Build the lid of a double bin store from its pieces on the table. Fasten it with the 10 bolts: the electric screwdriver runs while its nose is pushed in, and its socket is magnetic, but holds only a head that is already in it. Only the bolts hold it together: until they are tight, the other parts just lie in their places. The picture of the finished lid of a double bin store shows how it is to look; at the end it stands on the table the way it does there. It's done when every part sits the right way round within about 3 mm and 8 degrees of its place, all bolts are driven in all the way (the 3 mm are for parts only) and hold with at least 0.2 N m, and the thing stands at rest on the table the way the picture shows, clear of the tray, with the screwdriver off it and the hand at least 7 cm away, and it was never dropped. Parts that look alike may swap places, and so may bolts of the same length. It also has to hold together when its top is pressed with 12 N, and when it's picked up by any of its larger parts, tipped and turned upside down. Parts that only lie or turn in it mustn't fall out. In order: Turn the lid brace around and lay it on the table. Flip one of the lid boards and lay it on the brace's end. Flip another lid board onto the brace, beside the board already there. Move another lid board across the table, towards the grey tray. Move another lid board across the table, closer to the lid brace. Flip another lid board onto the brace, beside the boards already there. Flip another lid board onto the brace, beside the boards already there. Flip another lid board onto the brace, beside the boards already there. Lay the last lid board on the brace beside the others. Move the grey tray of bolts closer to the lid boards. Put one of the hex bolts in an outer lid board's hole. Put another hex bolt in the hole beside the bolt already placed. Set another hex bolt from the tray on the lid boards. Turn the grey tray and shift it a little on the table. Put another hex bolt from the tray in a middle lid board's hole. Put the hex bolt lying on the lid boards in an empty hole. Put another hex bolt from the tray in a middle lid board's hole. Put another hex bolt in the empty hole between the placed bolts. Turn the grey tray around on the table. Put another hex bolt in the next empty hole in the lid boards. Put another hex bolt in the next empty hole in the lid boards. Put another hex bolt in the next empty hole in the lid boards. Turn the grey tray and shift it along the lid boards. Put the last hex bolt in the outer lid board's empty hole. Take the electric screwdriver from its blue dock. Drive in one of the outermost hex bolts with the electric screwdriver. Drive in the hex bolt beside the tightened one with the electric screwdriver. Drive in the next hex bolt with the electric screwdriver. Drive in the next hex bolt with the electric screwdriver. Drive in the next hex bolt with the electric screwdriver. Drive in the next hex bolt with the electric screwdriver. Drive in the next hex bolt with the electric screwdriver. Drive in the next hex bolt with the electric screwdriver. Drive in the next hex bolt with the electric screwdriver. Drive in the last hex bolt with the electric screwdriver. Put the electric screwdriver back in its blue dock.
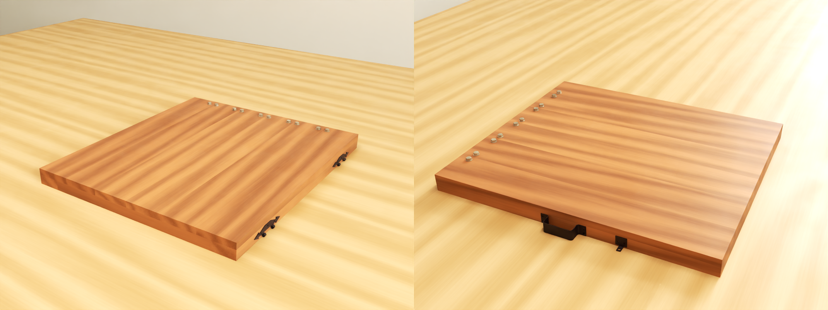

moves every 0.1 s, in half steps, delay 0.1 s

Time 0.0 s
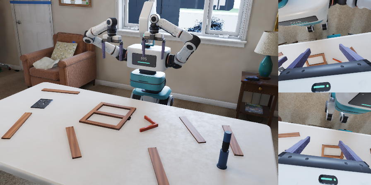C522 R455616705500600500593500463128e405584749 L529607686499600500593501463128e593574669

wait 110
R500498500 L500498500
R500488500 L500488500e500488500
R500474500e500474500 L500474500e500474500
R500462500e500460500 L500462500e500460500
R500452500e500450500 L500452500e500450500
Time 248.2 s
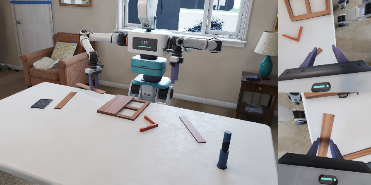C522 R419678705500600500440500420044e391586770 L564635640500600500539500592068e631579671

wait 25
L500500500500500500503
R508496494503504497500 L493498492
R518490486506510489500 L482494482
R530484473513520479500 L466488464500500500495
R543478458518528471500 L454482450
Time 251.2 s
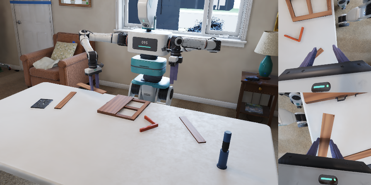C522 R422676702506600503436506423044e391586768 L561634638500600500539500592071e629578669

R554470448522534463500 L445480440501498502500e440476464
R563464442523536460500 L440482438499498503505
R564460439524538458500 L435484453496504512500
R561458438524538458500 L436490475495512526500
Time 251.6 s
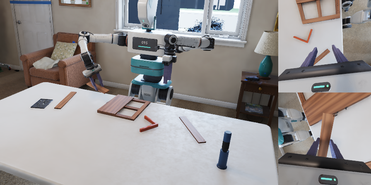C522 R434669691536592515425538446044e394586753 L548629625498600500538500592066e616574661

R560456436524538458500 L437494500493520540500
R560454436524540458500 L437496519490524549500
R561456438523538460500 L439498530492526553500
R558460442521536461500e519524466 L440498533493526552500
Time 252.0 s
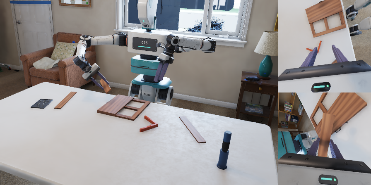C522 R449658675571569514433572483044e399593738 L532628627463593498550522584066e622580663

R557460440523538460500 L442496532493526552500
R556458436525538460500 L444494532493526552500
R553456433525538460500 L445494534494526554500
R552450431524540458500 L442492537493528557500
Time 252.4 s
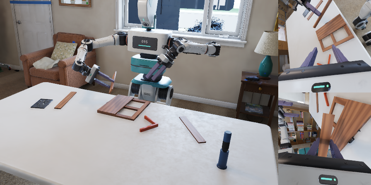C522 R460650663589545503454588510044e403598733 L521627633434575503553543573066e629585667

R554452430524540458500 L443490541494528559500
R552456431524540458500 L446490542493528557500
R546460433523538460500 L451490539492528555500
R540464438522534463500e500524506 L453490539492526553500
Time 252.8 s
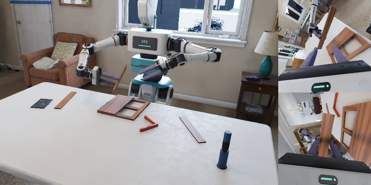C522 R472640647597517481491593536044e405606732 L509625641411542517543568559066e632595671

R530472453516528470500 L457490537493524551500e476562488
R521482468511520480500 L459490536494524548500
R512490482506512489500 L466490529495520541500
L477496522497514529500
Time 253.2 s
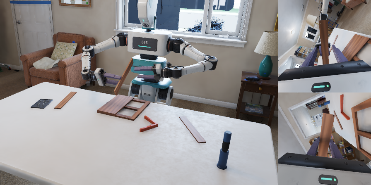C522 R477635638593501464517587546044e405610733 L499623649406509533525583549066e627608668

L487498512496506517500
hold
hold
hold
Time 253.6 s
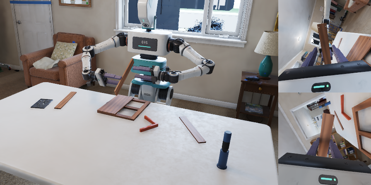C522 R478635637593500463518587546044e405611733 L497623651407500536518587547066e623615667

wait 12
L495500504500502500500
L486500508
L472500511
L462500518
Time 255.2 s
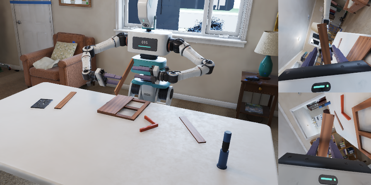C522 R478635637593500463518587546044e405611733 L495623652407500537518587547066e620615666

L462500518498500501500
L467500516e480502489
R500498500 L477500512
L485498506500500500500
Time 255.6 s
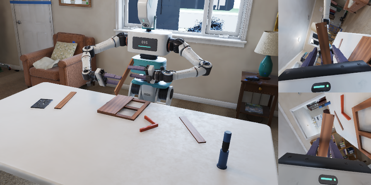C522 R478635637593500463518587546044e405611733 L488623655407500537518587546066e617616664

L494500502
L498500501
L500500500500500500465
hold
L500500500
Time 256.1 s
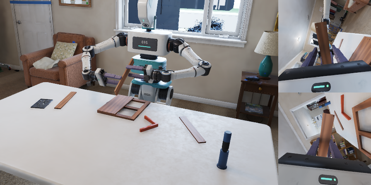C522 R478635637593500463518587546044e405611733 L486623656407500537518587546066e616617664

hold
hold
hold
hold
